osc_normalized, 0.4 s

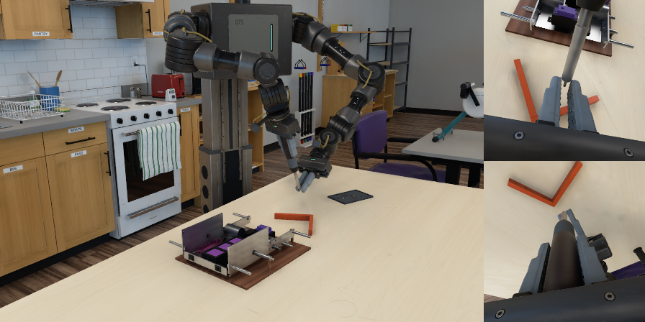R 503 -102 260, -15 40 -91, -99 -12 11, 30. L 476 -30 118, 28 -75 -60, -94 -34 0, 10. Base. Camera 1646 -928 602, -84 48 -26, 50 87 -2

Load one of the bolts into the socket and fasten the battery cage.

[0.037, -0.091, 0.108, -0.027, -0.012, 0.001, 1.00, -0.037, 0.135, 0.045, 0.048, 0.027, 0.000, 0.82, 0.000, 0.000, 0.000]
